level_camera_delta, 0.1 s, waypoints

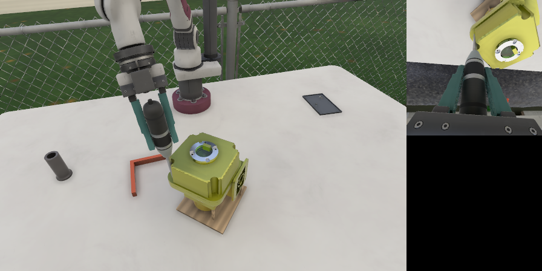R -91 296 332, 22 90 -39, 95 -9 31, 36. Camera 561, -2 65 76, 100 4 0

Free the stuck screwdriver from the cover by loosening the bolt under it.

R502499501501500499464
